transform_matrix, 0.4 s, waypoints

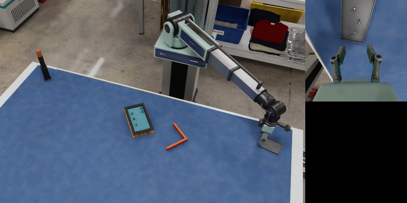R 512 614 59, 0 0 -100, 100 3 0, 60. Base. Camera 1594 343 1390, -63 -21 -75, -33 95 1
matrix: -0.033 0.999 0.001 0.512 0.999 0.033 -0.003 0.614 -0.003 0.001 -1.000 0.059; gripper: 0.060
base: 0.000 0.000 0.000

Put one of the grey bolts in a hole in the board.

matrix: -0.022 1.000 0.002 0.506 1.000 0.022 0.003 0.642 0.003 0.003 -1.000 0.058
base: 0.000 -0.001 0.000
